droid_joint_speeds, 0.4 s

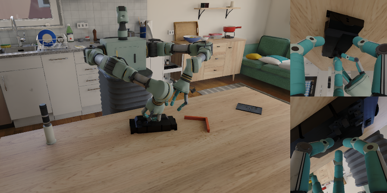R joints 94 -3 -120 38 -87 126 -25, 514 -24 82, -55 3 -83, -80 -30 52, 22, tips 0 -19 146, 16 9 146, -16 10 146. L joints 98 42 -102 101 -89 70 63, 508 114 114, 0 -45 -89, 86 45 -23, 64, tips 0 40 147, 34 -20 147, -35 -20 147. Torso joints 265. Base. Camera 1377 -440 625, -83 37 -41, 41 91 -1

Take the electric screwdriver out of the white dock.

[0.09, -0.02, -0.03, -0.03, -0.01, 0.13, -0.09, 0.75, 0.000, 0.000, 0.000, 0.000, 0.000, 0.000, -0.002, 0.001, 0.000, 0.00, 0.00, 0.00, 0.00, 0.00, 0.00, 0.00, 0.55, 0.000, 0.000, 0.000, 0.000, 0.000, 0.000, 0.000, 0.000, 0.000, 0.000, 0.000, 0.000, 0.000]
